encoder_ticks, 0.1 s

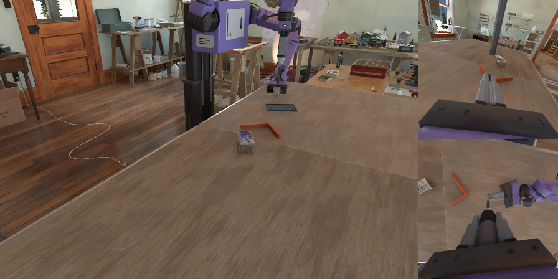R joints 163 -2 7 109 17 -63 3, 470 -197 309, -1 1 -100, -36 93 1, 34. L joints 82 5 48 86 -82 46 147, 461 -188 106, 33 -94 -11, -94 -33 0, 2. Torso joints 768. Base. Camera 920 -1443 524, -50 74 -45, 83 55 0
3898,2027,2124,3283,2245,1326,2083,34,2976,2101,2591,3030,1116,2573,3725,2,768,0,0,2048

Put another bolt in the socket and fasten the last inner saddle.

3880,2025,2123,3302,2231,1371,2068,1,2976,2101,2591,3030,1116,2573,3725,5,768,0,0,2048
